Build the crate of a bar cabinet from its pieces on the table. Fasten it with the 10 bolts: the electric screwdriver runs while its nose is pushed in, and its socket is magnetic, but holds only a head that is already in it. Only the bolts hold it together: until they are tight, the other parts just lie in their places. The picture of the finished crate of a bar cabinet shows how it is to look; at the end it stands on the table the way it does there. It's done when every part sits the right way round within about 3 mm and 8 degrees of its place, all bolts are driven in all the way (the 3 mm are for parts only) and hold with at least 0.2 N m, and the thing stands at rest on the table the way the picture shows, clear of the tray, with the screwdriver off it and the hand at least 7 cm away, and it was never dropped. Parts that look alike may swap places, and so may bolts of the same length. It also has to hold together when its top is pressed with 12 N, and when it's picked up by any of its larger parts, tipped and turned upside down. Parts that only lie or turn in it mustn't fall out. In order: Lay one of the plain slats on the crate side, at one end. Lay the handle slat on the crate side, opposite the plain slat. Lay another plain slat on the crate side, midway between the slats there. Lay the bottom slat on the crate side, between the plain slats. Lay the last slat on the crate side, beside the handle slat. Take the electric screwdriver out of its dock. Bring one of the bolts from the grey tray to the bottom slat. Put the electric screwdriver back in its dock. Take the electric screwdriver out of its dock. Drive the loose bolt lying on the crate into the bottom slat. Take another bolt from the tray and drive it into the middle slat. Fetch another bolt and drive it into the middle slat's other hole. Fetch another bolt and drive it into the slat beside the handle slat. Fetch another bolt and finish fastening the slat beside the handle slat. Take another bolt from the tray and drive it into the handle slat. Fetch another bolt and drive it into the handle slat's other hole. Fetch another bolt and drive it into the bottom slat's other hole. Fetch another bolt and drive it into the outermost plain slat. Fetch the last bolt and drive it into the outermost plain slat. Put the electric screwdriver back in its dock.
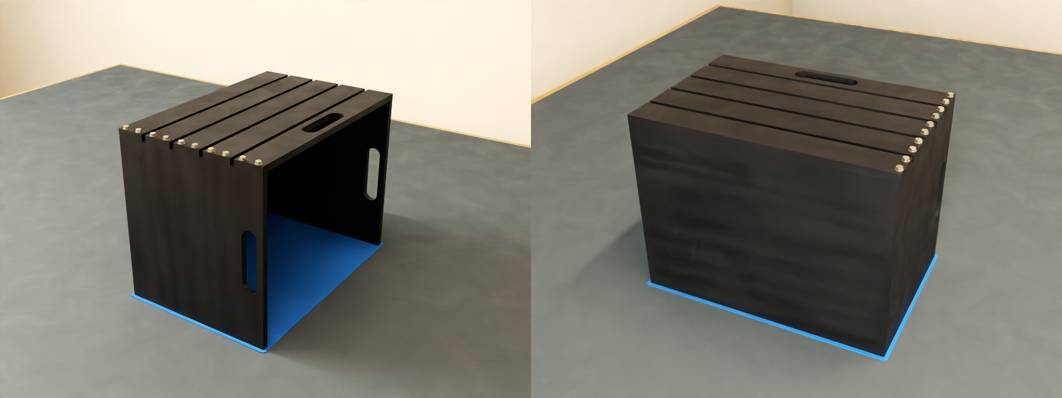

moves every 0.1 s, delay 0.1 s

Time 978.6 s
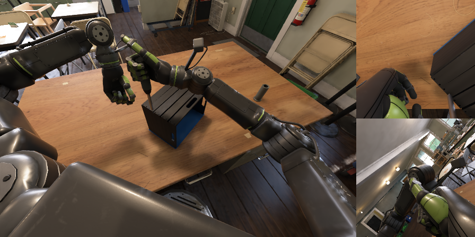C553 R463552329417489445447486583000t564595580i522535563m505532557r489529554l472542570e573582290 L459591335552557437554420473002t518465607i518440608m506456574r490460566l479461560e391551309

hold
hold
R501501499
R501499498
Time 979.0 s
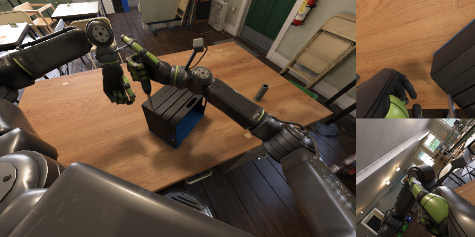C553 R463552329417489445447486583000t564595580i522535563m505532557r489529554l472542570e573582290 L459591335552557437554420473002t518465607i518440608m506456574r490460566l479461560e391551309

R500498498
R500499499
hold
hold
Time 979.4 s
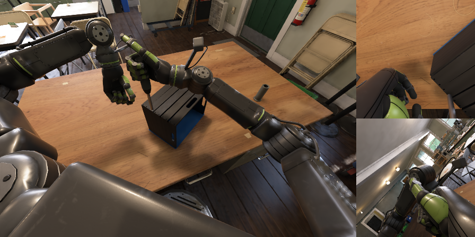C553 R463551329417489445447487583000t564595580i522535563m505532557r488529554l472542570e573582290 L459591335552557437554420473002t518465607i518440608m506456574r490460566l479461560e391551309

R501500498500500500500
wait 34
R501501499 L502498503502500501500
R501503499499500501500 L504497510504501501500
R501504499 L509496521508502500500
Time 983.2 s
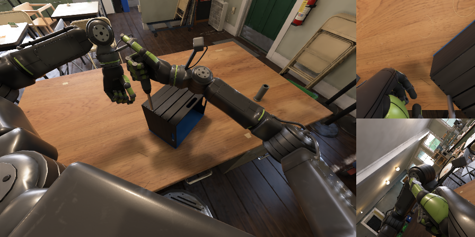C553 R463551329417489445447486583000t564595580i522535563m505532557r488529554l472542570e573582290 L460591336552559438554421471002t518465607i518440608m506456574r490460566l479461560e391551309

R501505499 L514494533512503500500
R501505499 L517492542515504501500
L518492546517503501500
L517492548517502500500
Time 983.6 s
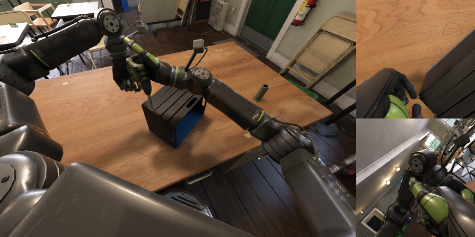C553 R463552329417489445447486583000t564595580i522535563m506532557r489529554l472542570e573583290 L465589352548569446553428455002t518465607i518440608m506456574r490460566l479461560e397550316

L516492549517500499500e519494515
L511494549518497499500
L504498548519494498500
L494503545518491498500
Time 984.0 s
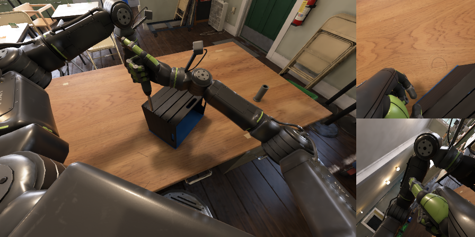C553 R463553329417489445447486583000t564595580i522535563m506532557r489529554l472542570e573583290 L471588374550580466553441439002t518465607i518440608m506456574r490460566l479461560e405549322

L482507541516487498500
L471513534514484499500
L461519525511482500500
R501503499 L456522515508481501500
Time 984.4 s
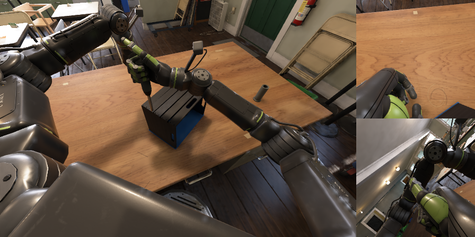C553 R463553329417489445447486583000t564595580i522535563m506532557r489529554l472542570e573583290 L464591390555583490562452438002t518465607i518440608m506456574r490460566l479461560e404552321

L454523507505482502500
L453523501503483503500e482503483
Re498507499 L453521496501483503500
R501503499 L454521492500484504500e484501483
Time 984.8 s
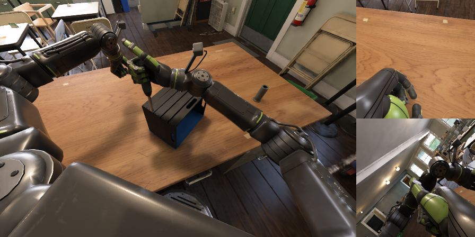C553 R463554329417489445446486583000t564595580i522535563m506532557r489529554l472542570e573584289 L445602396553584510577458452002t518465607i518440608m506456574r490460566l479461560e396555315

L455523486498485505500
Ri500501498 L455519483498485505500
R501505500 L455524479497486505500
L456521478497487505500
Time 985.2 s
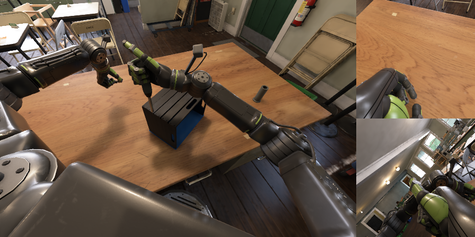C553 R463555329417489445447486583000t564595580i522535563m506532557r489529554l472542570e573585289 L425613391544588520588462472002t518465607i518440608m506456574r490460566l479461560e389556307

L457521477497487505500
R501503499 L459520474497487505500
L462517469496488505500e488501480
L464514465495489505500
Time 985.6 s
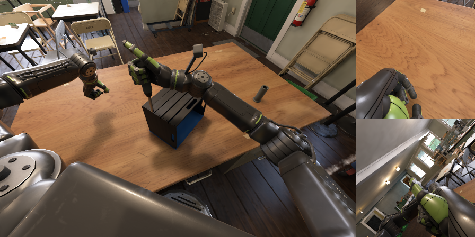C553 R463555329417489445446486583000t564595580i522535563m506532557r489529554l472542570e573585289 L403623380532592524595469494002t518465607i518440608m506456574r490460566l479461560e384556299

L465513462495490505500
Rr500502497 L465513461495490505500e489496477
L466515461495490505500
L466515460495490505500
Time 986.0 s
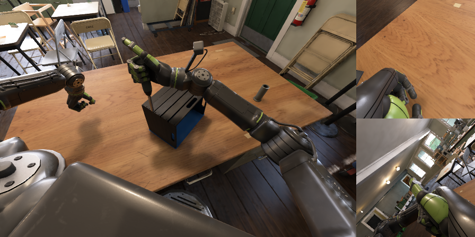C553 R463553329417489445446486583000t564595580i522535562m506532557r489529554l472542570e573584290 L390627367523595522596475509002t518465607i518440608m506456574r490460566l479461560e379553289

R501503499 L465515461495490505500e493495481
L465516460495490505500
L467514459495490505500
L469509457494490506500e495494482
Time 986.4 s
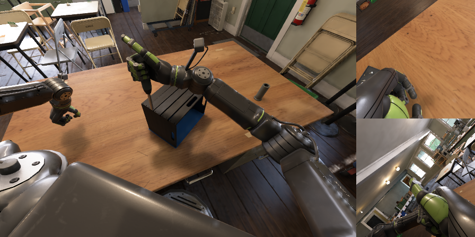C553 R463552329417489445446486583000t564595580i522535562m506532557r489529554l472542570e573583290 L372634348511598517595484527002t518465607i518440608m506456574r490460566l479461560e376549280

L473506455494490506500
R501502500 L475504453494491505500
R501501500 L476503452493491505500e497492481
R501500500 L477502453493491505500
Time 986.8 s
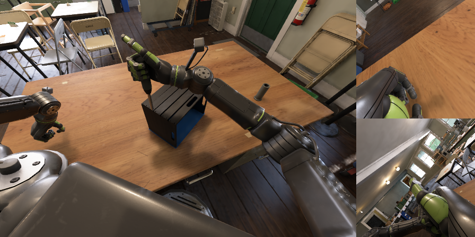C553 R463552329417489445446486583000t564595580i522535562m506532557r489529554l472542570e573583290 L361637330503599511592493539002t518465607i518440608m506456574r490460566l479461560e374545272

R500498500499500500500 L477502453494491505500
R500498500 L476502451493491506500
L477502453493491506500e499494488
L478502455494491505500
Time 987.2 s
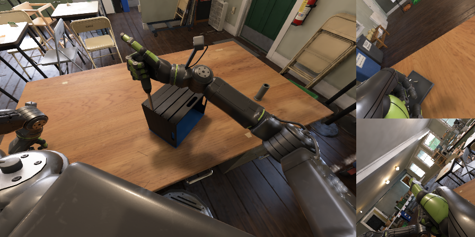C553 R463551329417490445446487583000t564595580i522535562m506532557r489529554l472542570e573582291 L349639307493600499585506553002t518465607i518440608m506456574r490460566l479461560e373541265

L478502457494491505500
L481503463495493505500
L486501473496495503500
R501500499 L492499485498497502500
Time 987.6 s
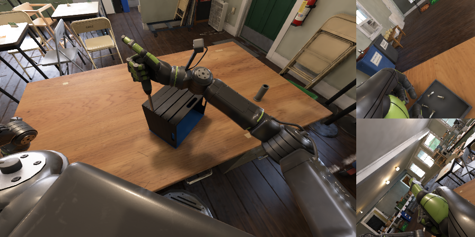C553 R463552329417489445446487583000t564595580i522535562m506532557r489529554l472542570e573583290 L340641290487599491577516561002t518465607i518440608m506456574r490460566l479461560e373540261

L497499494
hold
hold
hold
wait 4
